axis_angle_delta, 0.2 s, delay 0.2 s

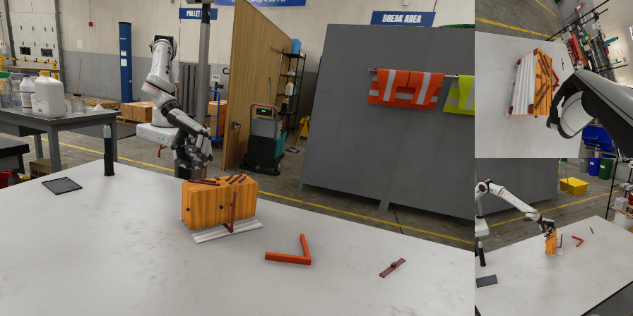R 522 631 194, 35 22 -91, -54 84 0, 0, tips 24 55 154, 26 77 156, 9 62 100, -14 57 90, -30 56 81. Base. Camera 1133 1188 503, -81 -51 -30, -55 83 10

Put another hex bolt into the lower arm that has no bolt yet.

position: -2.9 4.3 -1.4; rotation: 0.55 -0.74 0.38 4.2; thumb: 0.0 0.1 0.0; index: 0.0 -0.1 0.0; middle: 0.0 0.0 0.0; ring: 0.0 0.0 0.0; little: 0.0 0.0 0.0
base: 0.0 0.0 0.0
